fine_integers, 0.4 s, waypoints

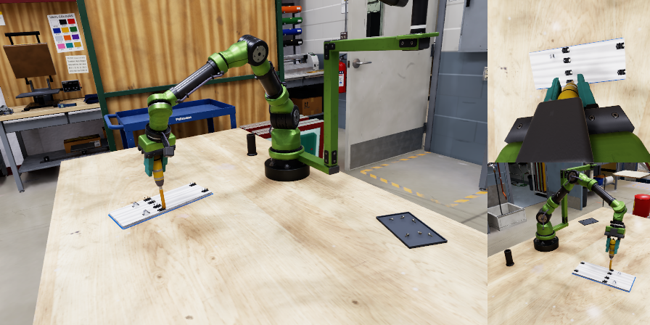R 484 31 140, 13 -41 -90, -96 -29 0, 33. Camera 621 1013 473, -38 -86 -33, -90 43 -8
48361,3104,14017,22726,-16952,5160,3341

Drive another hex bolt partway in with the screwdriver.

47480,2891,14008,22914,-17380,5896,0
